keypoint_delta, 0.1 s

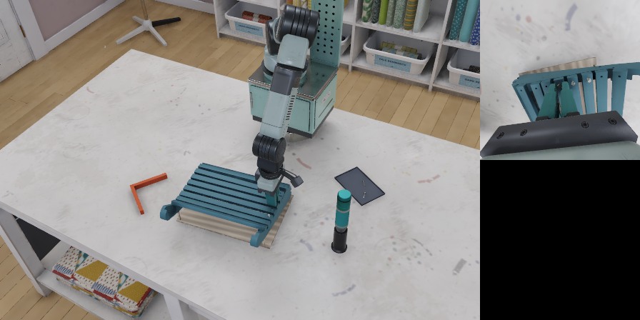R 15 1159 1024, 2 100 3, -42 4 -91, 11. Camera 1272, -5 69 72, 100 7 0

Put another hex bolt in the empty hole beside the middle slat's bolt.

R500493500
